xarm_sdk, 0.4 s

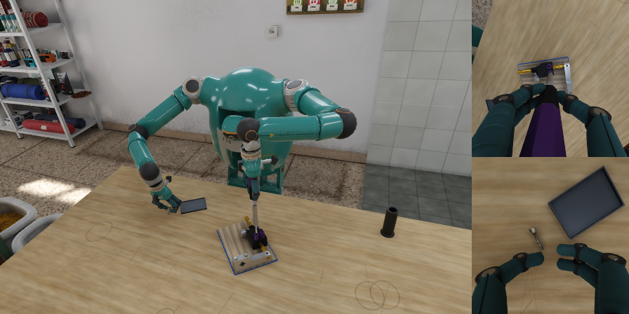R 417 -218 34, -21 2 -98, -6 100 3, 17, tips 0 -17 130, 12 17 131, -12 16 131. L 471 196 258, -2 0 -100, 87 49 -2, 16, tips 0 16 145, 12 -15 146, -12 -19 146. Base. Camera 1220 502 906, -77 -37 -53, -38 92 -9
right.set_servo_cartesian([416.5, -218.3, 34.4, 178.0, -11.9, -176.0])
right.set_gripper_position(113)
right.move_thumb(0.0, -17.4, 129.7)
right.move_index(11.5, 16.6, 130.9)
right.move_middle(-11.5, 16.3, 131.0)
left.set_servo_cartesian([471.3, 195.9, 258.1, -178.9, -0.8, 119.6])
left.set_gripper_position(110)
left.move_thumb(0.0, 16.4, 144.6)
left.move_index(11.5, -15.4, 146.3)
left.move_middle(-11.5, -18.9, 145.8)
base.move(0.0, 0.0, 0.0)

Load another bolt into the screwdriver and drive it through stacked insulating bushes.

right.set_servo_cartesian([407.6, -239.7, 26.3, 177.6, -0.8, -160.9])
right.set_gripper_position(115)
right.move_index(11.5, 16.7, 130.9)
right.move_middle(-11.5, 15.8, 130.9)
left.set_servo_cartesian([471.2, 195.8, 259.5, -179.0, -0.8, 119.6])
left.set_gripper_position(8)
left.move_thumb(0.0, -12.7, 129.5)
left.move_index(11.5, 8.9, 134.7)
left.move_middle(-11.5, 5.4, 135.6)
